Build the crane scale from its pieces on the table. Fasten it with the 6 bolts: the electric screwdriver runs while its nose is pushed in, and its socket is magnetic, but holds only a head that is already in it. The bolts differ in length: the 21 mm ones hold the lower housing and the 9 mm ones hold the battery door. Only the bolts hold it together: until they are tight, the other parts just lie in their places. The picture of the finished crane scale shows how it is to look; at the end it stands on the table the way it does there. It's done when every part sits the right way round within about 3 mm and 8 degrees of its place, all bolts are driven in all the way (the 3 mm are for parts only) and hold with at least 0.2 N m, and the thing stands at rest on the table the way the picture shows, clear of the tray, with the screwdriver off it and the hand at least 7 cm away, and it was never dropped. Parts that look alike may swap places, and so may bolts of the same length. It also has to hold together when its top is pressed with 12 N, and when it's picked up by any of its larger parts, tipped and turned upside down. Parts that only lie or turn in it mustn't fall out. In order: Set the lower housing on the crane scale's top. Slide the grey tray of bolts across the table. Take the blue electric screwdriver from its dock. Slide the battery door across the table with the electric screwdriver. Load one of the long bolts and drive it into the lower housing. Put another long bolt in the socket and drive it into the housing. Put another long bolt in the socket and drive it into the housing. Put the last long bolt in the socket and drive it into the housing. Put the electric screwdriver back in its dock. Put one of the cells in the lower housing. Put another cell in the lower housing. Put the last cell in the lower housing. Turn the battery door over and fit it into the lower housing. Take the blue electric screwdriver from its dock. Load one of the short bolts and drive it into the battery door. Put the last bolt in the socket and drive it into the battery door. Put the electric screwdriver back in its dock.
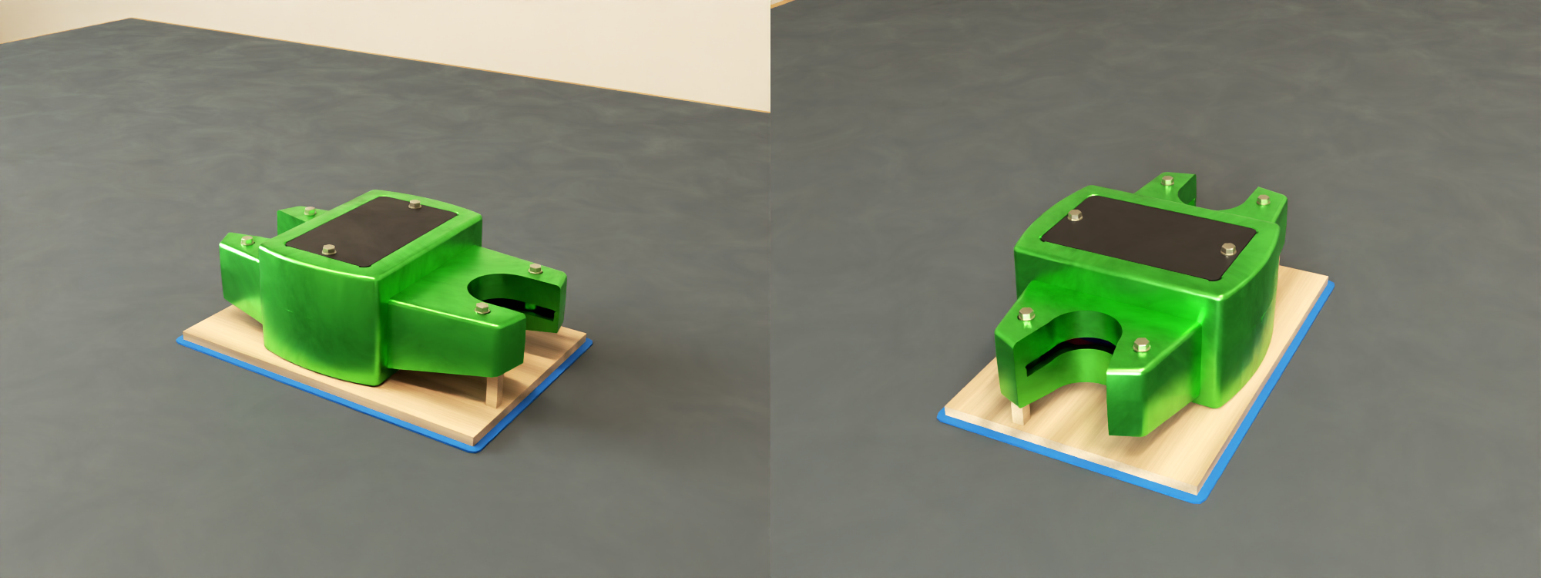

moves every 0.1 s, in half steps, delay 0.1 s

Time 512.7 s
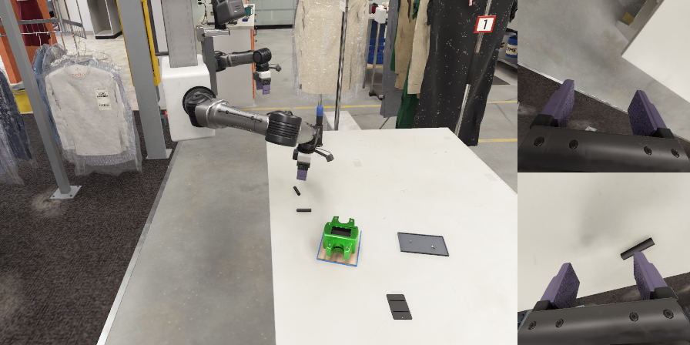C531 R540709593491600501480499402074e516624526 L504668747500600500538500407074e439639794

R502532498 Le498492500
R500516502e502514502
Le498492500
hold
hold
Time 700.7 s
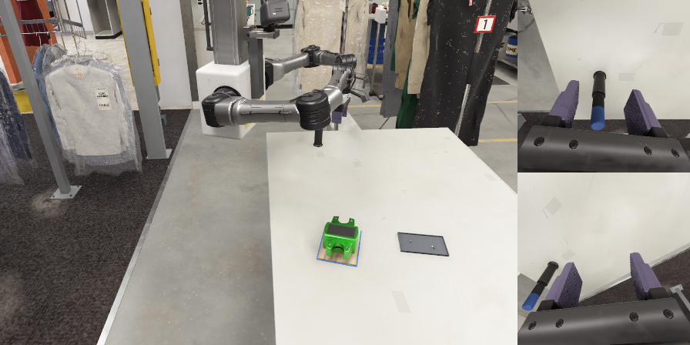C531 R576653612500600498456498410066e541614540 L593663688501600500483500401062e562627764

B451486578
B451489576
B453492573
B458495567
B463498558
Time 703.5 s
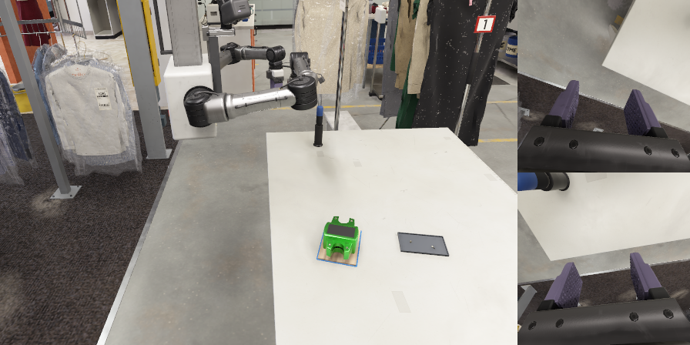C531 R543655666500600498498498400066e537615586 L521663737500600500527500404062e461627792

R571514563
R571514563
R571514563502498498500
R565514557
R556512547
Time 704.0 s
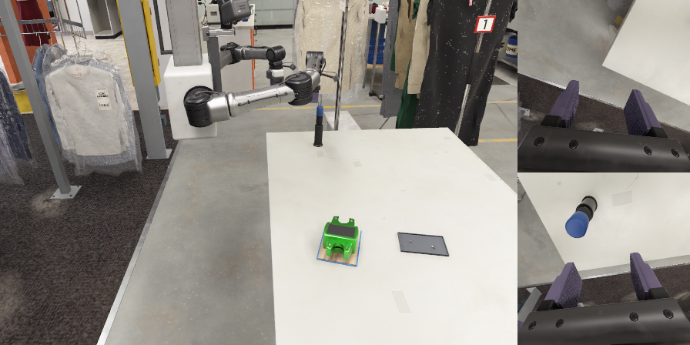C531 R562658682500600498499498400066e536618606 L521663737500600500527500404062e461627792

R538508532
hold
R504500504500500498500
hold
hold
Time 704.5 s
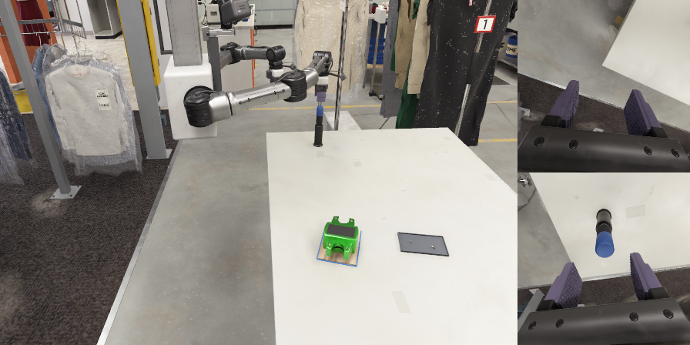C531 R570660689501600499499499400066e532620618 L521663737500600500527500404062e461627792

hold
hold
hold
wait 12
R500504500
R502526498
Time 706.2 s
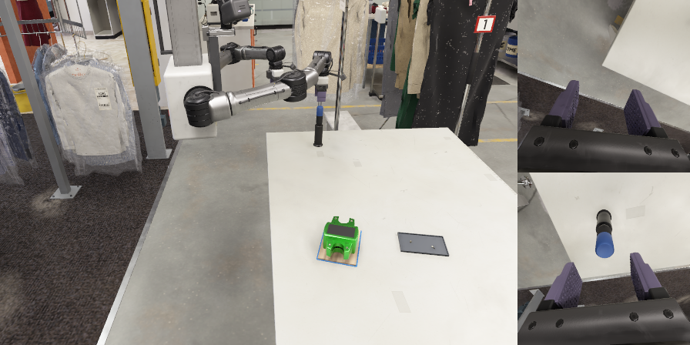C531 R570660689501600499499499400066e532619618 L521663737500600500527500404062e461627792

R504550496500500500494e504520494
R504564496
R502566498
R500566500
R500560500
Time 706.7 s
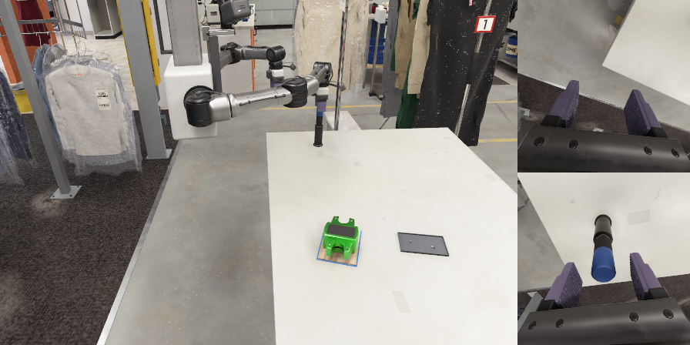C531 R571674688501600498499498400061e533625617 L521663737500600500527500404062e461627792

R500550500500500500494
R502540500
R500522500500500500496
hold
hold
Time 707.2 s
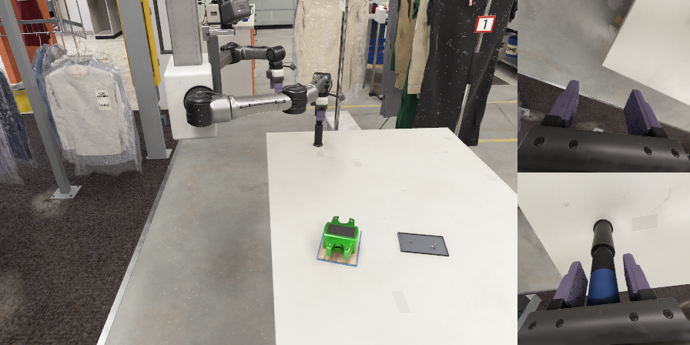C531 R571684688501600498499498400050e533633617 L521663737500600500527500404062e461627792

hold
hold
R500500500500500500460
R500500500500500500460
R500500500500500500460
R500500500500500500467
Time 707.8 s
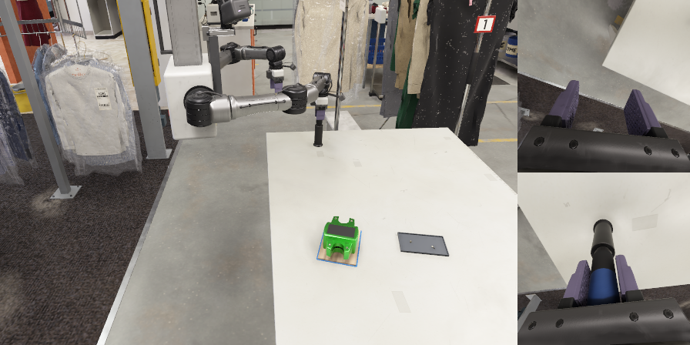C531 R571684689501600499499499400031e533633617 L521663737500600500527500404062e461627792

hold
hold
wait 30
R502484498
R502458498
R502434500e500456500
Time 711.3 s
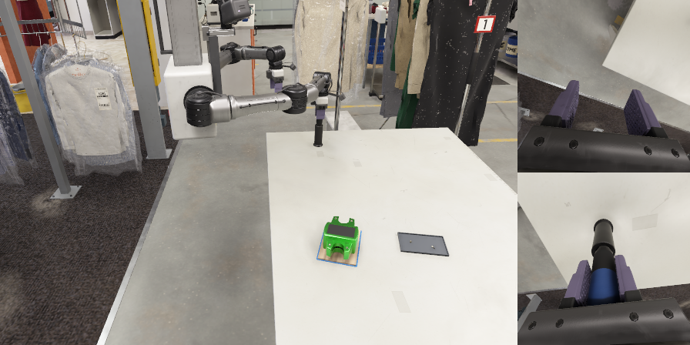C531 R571682688501600499499499400031e533632617 L521663737500600500527500404062e461627792

R500420502 Le500500500
R500416502
R498420500
R498416494
R496420488500498500500e498452488
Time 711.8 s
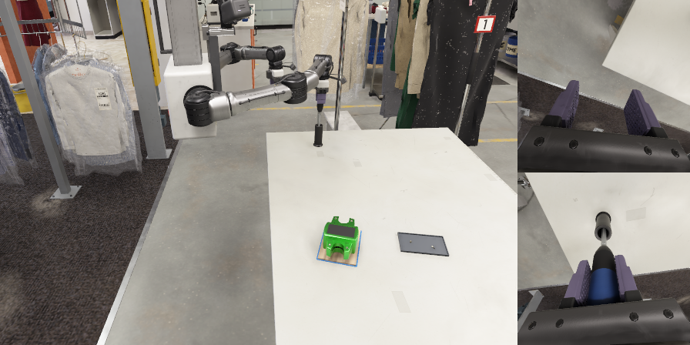C531 R571662688501600499499499400031e533621617 L521663737500600500527500404062e461627792

R484432468500492500500
R469452444500484500500
R457468424500480500500
R453472417500480500500e515484396
R453474417500480500500
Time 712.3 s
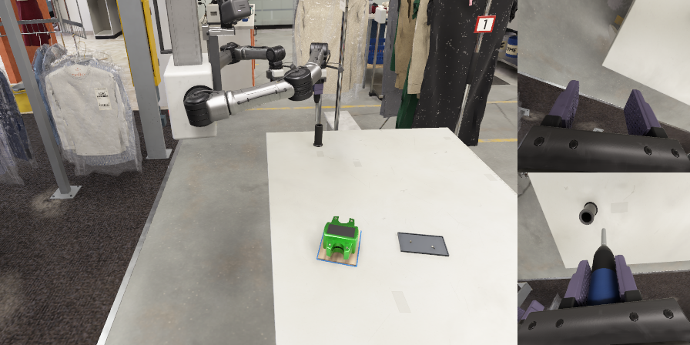C531 R564648676502600499511499401031e535613603 L521663737500600500527500404062e461627792

R453474417500478502500
R451472417500478502500
R451474417498478502500
R457478428498480502500
R465480440500484502500e491490436
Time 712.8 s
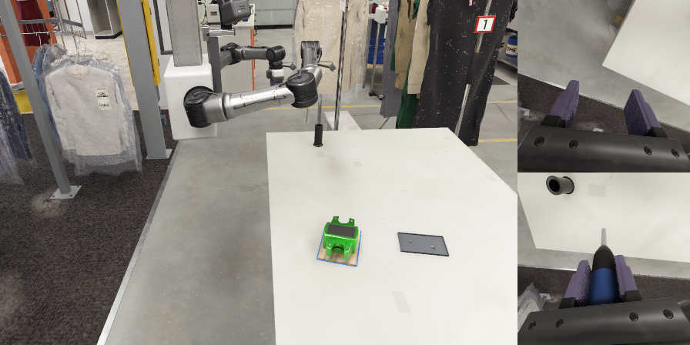C531 R551641654502600499530498404031e536610578 L521663737500600500527500404062e461628792

R476486460500490500500
R490494482
hold
hold
R500498500
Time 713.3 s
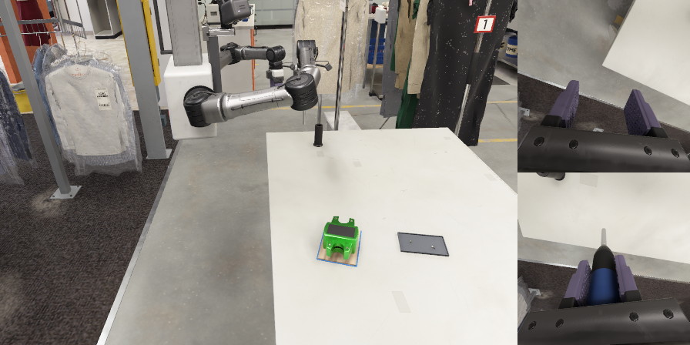C531 R547639647502600499535499406031e535609569 L521663737500600500527500404062e461628792

hold
B501500498
B503499494
B505499488
B508500481
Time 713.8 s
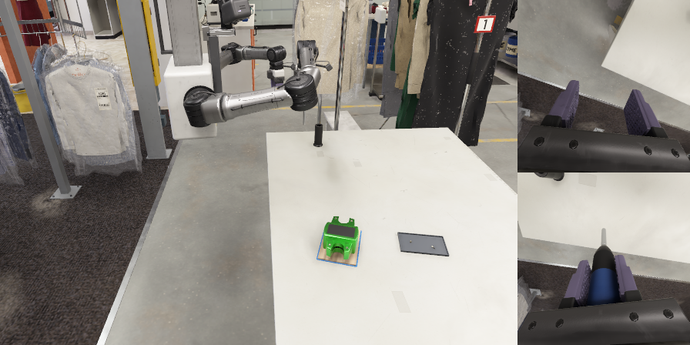C531 R548639646502600499534499406031e535609568 L523663736500600500526500403062e462628792

B510499475
B513499469
B516499463
B520499458
B523500453
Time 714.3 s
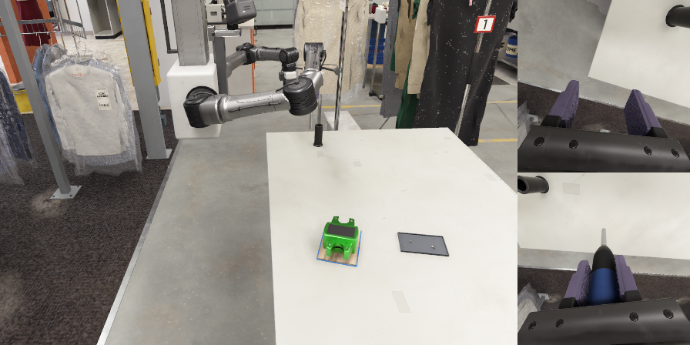C531 R554639633502600499524499403031e533609558 L539663725500600500515500401062e483628788

B526501448
B529502443
B532504438
B536506434
B539508430
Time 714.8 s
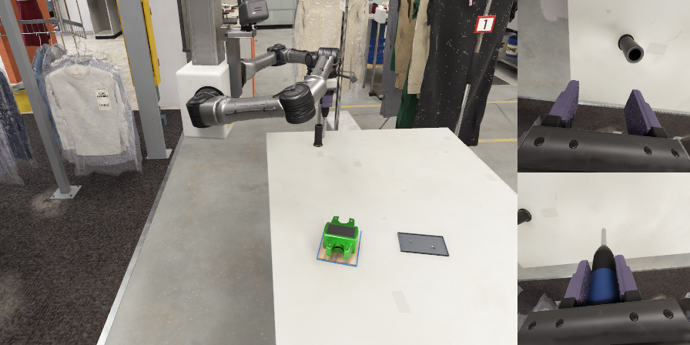C531 R565639609502600499503499400031e529609541 L569663703500600500495500400062e524628776

B542510426
B545514423
B547518420
B548521418
B548524416
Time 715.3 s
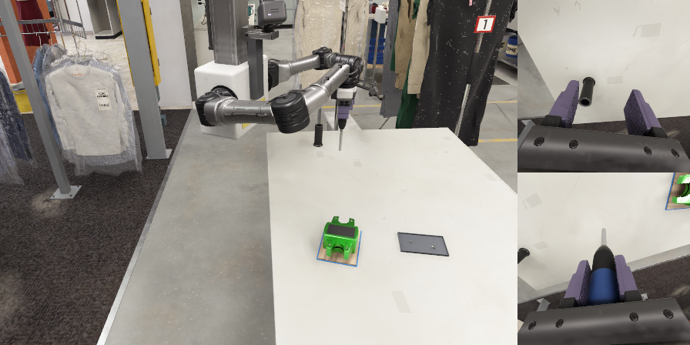C531 R575639579501600498476499403031e521609523 L605663668500600500467500406062e581628750

B548529414
B548533413
B547536412
B545540411
B542543411
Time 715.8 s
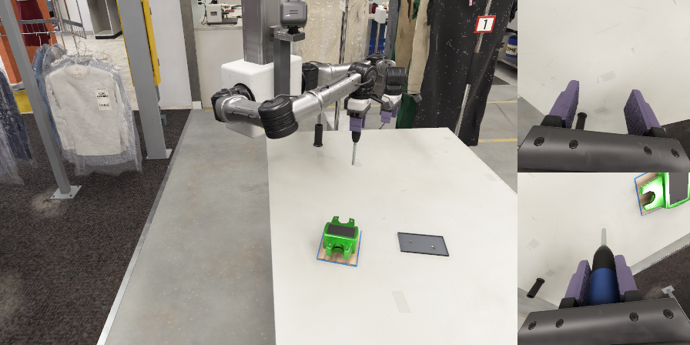C531 R581639551501600498446499416031e512609514 L637663626500600500439500421062e639628711

B539545412
B535546413
B531547414
B527547416
B523546418
